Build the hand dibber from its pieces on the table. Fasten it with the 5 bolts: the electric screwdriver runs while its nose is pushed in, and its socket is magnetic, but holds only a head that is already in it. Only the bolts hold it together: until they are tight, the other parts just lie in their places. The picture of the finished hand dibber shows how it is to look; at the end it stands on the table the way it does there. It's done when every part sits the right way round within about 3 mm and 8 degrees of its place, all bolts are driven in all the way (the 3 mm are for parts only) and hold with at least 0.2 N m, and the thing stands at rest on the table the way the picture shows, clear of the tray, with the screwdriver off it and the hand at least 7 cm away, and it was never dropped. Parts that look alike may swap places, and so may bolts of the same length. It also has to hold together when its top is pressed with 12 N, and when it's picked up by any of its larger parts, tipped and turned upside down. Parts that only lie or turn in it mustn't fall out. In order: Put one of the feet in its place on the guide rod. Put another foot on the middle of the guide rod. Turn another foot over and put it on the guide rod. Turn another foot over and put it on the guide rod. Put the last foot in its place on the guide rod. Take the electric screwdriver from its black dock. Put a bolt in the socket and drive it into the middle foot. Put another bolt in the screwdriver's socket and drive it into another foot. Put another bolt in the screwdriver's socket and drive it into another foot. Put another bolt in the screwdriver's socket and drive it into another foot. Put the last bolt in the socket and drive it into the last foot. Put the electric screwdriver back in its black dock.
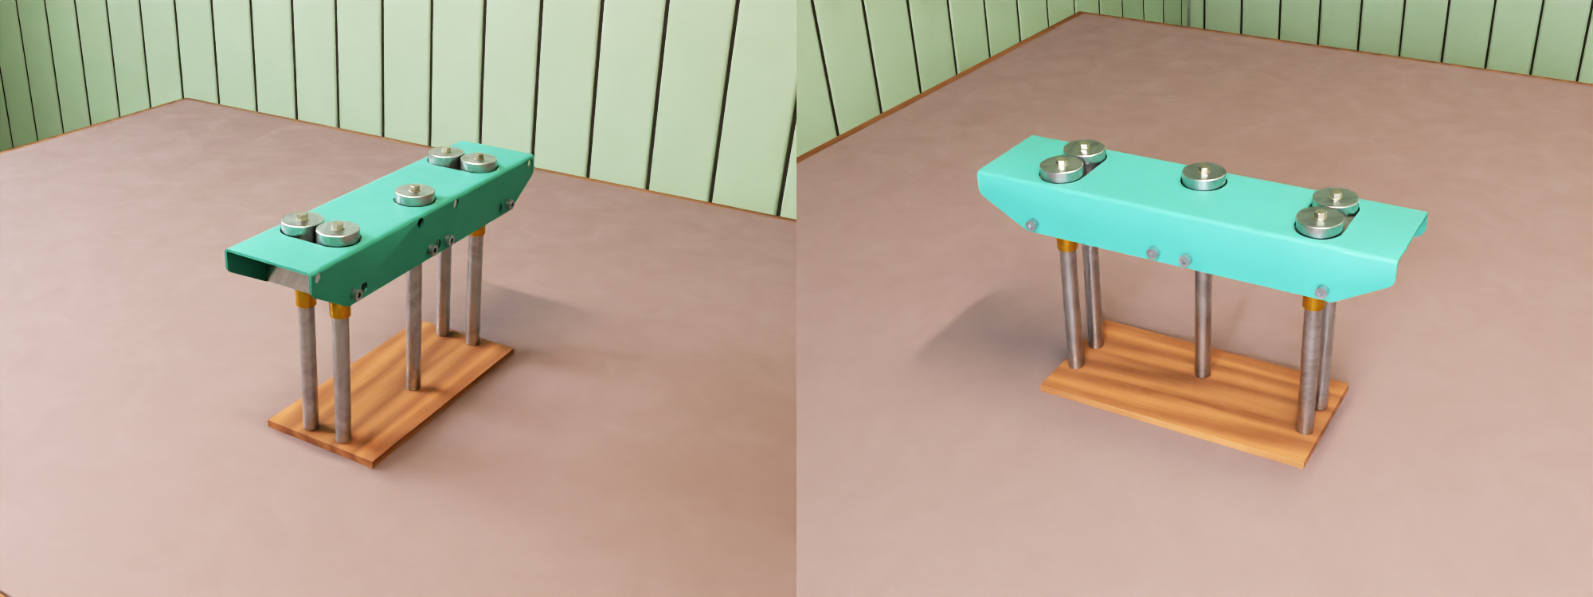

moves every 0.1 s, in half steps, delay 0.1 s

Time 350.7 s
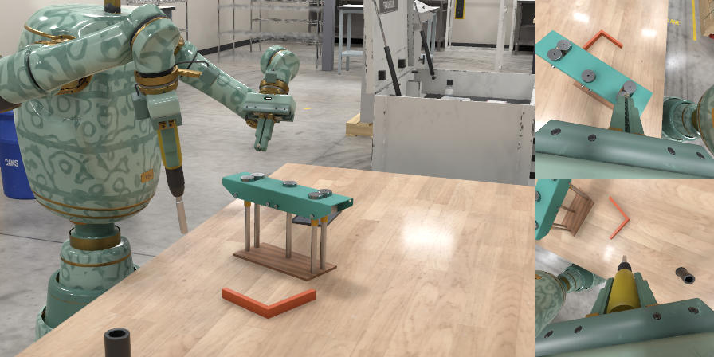C515 R456579576512596527521524405034e385549581 L496602685478581445407500537003e497595774

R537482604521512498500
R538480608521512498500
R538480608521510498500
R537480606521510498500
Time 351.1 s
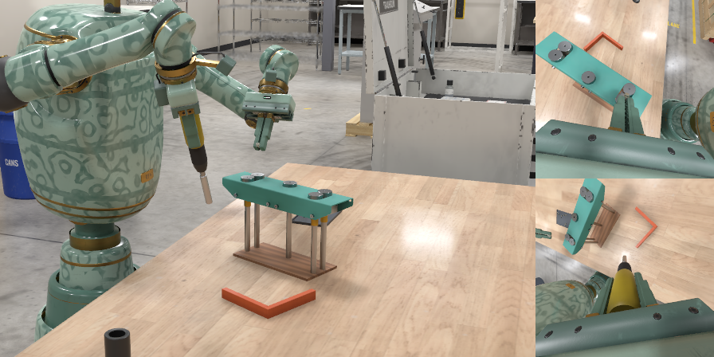C515 R464575599517590539513537408034e388549581 L496601684478580444407500536003e497595774

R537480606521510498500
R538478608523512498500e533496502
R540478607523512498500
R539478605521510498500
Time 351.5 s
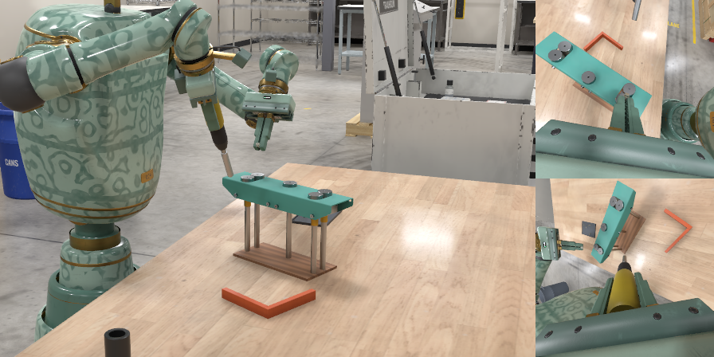C515 R472571621521584550506550414034e395549581 L496601684478580444407500536003e498596774

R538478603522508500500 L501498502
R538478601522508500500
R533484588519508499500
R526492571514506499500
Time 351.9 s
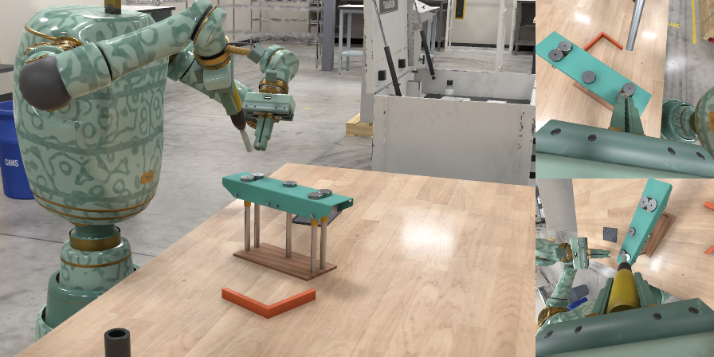C515 R481567643524576560500562422034e406549583 L496601684478580444407500536003e498596774

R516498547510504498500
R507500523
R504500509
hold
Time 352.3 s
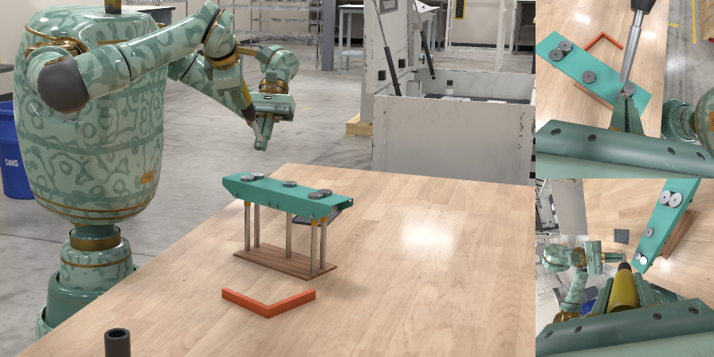C515 R485567654527572565498567426034e411550584 L496601684478580444407500536003e498596774

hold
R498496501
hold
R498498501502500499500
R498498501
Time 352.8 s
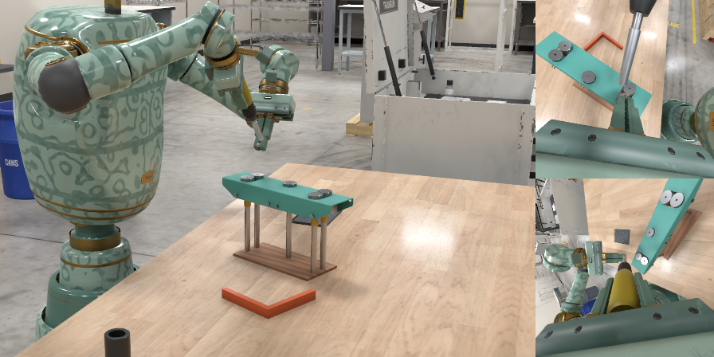C515 R485567654527571565498568426034e412550584 L496601684478580444407500536003e498596774

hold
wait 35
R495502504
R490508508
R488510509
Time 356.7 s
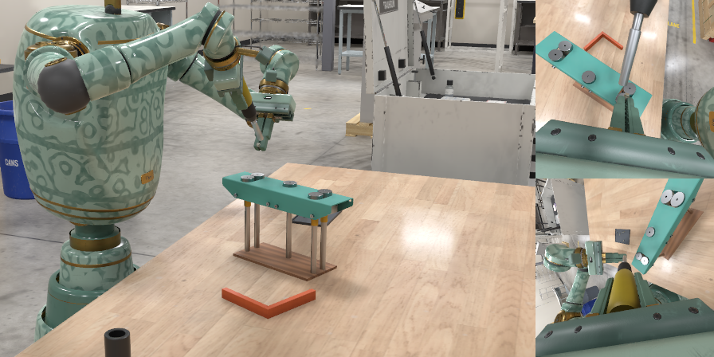C515 R485567654527571565498568427034e411551584 L496601684478580444407500536003e498596774

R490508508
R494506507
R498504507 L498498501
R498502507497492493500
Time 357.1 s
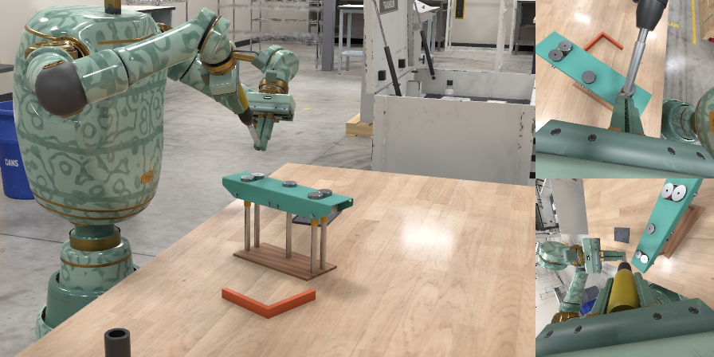C515 R483570656527571565498568427034e410552584 L496601684478580444407500536003e498596774

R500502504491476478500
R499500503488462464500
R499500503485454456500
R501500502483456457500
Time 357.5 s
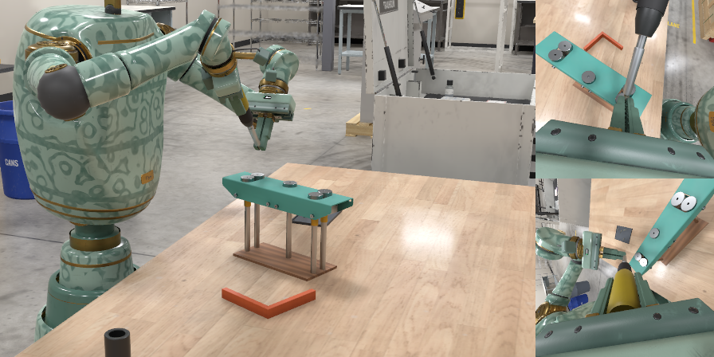C515 R483571657527571566520563425034e411554584 L496601684478580444407500536003e498596774

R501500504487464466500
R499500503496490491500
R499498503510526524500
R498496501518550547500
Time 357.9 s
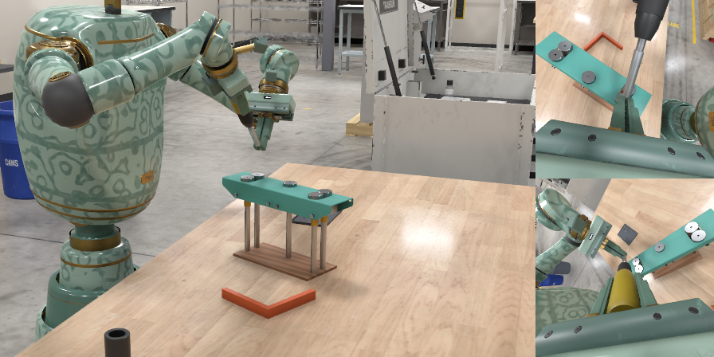C515 R484572657527570566551547428034e412556585 L496601684478580444407500536003e498596774

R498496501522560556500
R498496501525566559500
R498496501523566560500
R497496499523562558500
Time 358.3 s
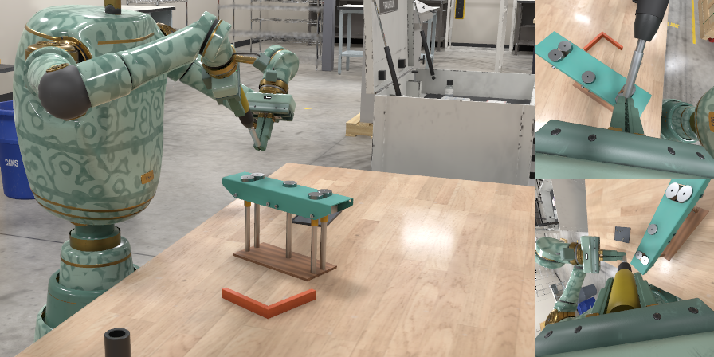C515 R484571658527571565494569428034e411552584 L496601684478580444407500536003e498596774

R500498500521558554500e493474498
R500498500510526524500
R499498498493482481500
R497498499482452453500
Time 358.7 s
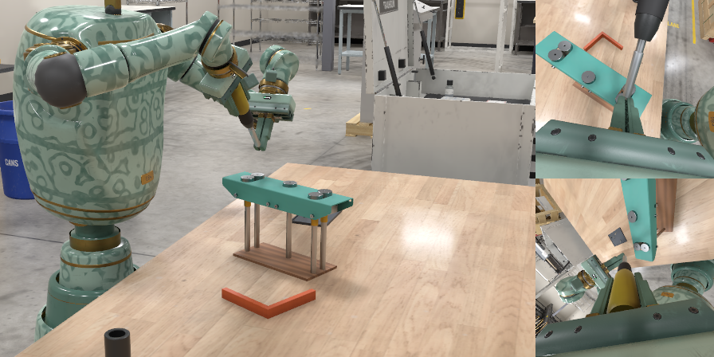C515 R484571658526571565448567448034e411548584 L496601684478580444407500536002e498596774

R497498499477440442500 L498498501
R498498501476436439500
R500498500476436439500
R500498500477438442500
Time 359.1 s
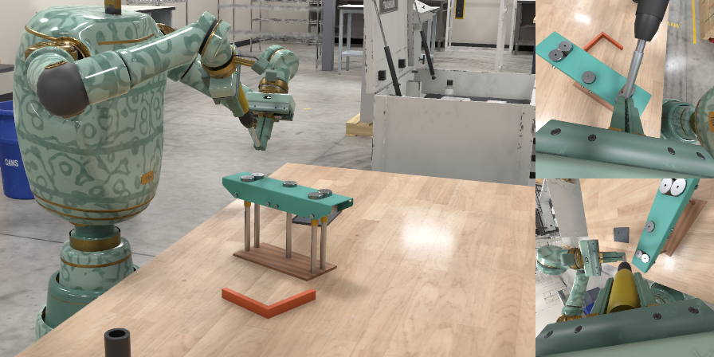C515 R484571658527571565502568426034e411552584 L496601684478580444407500536002e498596774

R501498502480444448500
R499498503485460461500
hold
hold
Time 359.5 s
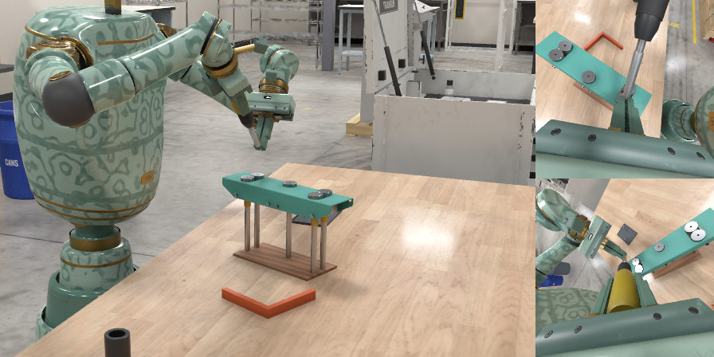C515 R484572657527571565553546429034e413556585 L496601684478580444407500536003e498596774

R498498501502500499500
hold
hold
hold
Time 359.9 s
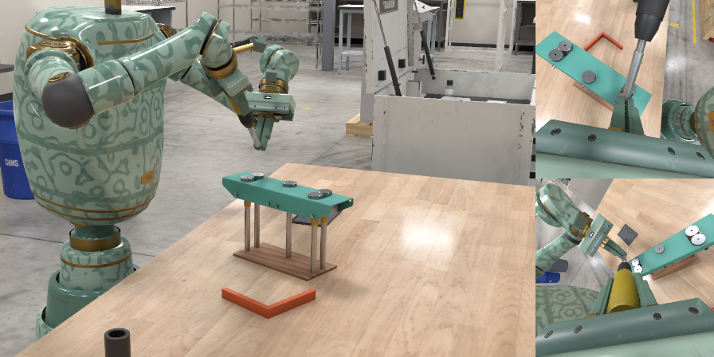C515 R484572657527571565555545429034e412557585 L496601684478580445407500536003e498596774

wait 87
L500500500500500500514
L500500500500500500512
hold
hold
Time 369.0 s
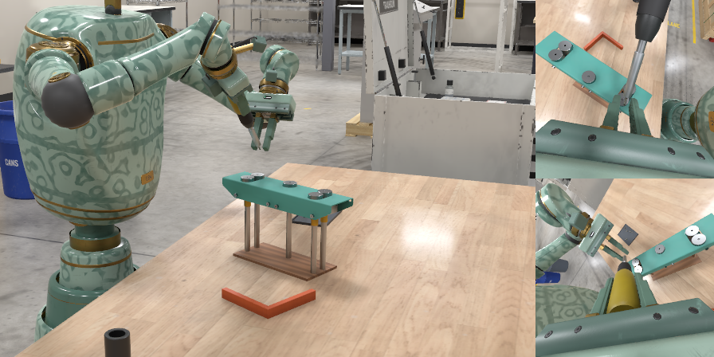C515 R484572657527570566555545429034e412557585 L496601684478580445407500536015e498596774

L498498501
L499496503
L502494510
R502496499498500501500 L508488520
R509494501494498502500 L515488533503498501511
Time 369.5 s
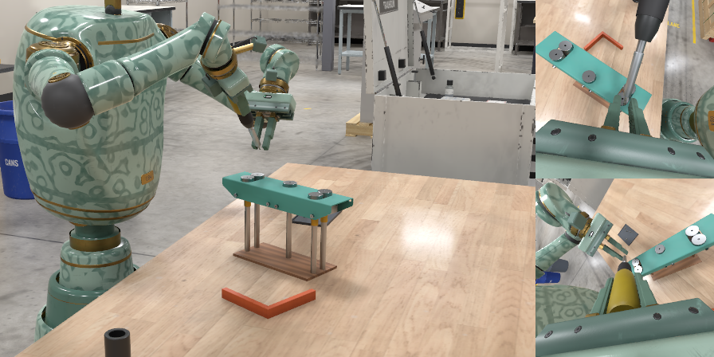C515 R484572657527570566555545429034e412557585 L496601685478580445407500536015e498595775

R522490506483498505500 L523498547508492503500
R540488510468498511500 L531514557513488506500
R563488518450498515500 L541536566519480505500e491488549
R576490524441496519500 L547552570524474508500
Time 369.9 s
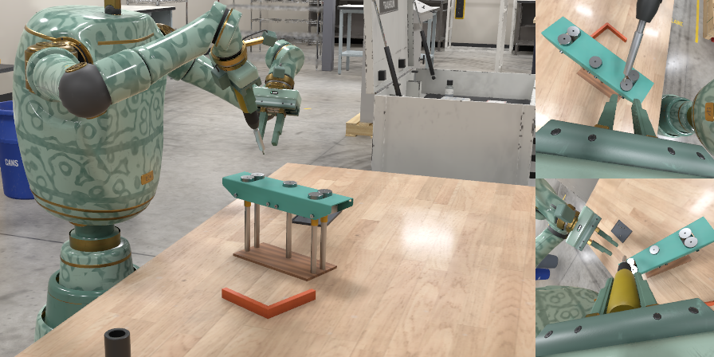C515 R489571658522580555554537424034e422551589 L501601694479583448405496531026e500592783

R581492526439494520500 L547558572526472507500
R577494521443496520500 L550562573528470506500
R562498516454498514500 L553560574527470504500e491496538
R539500512467498509500 L553558574527470502500
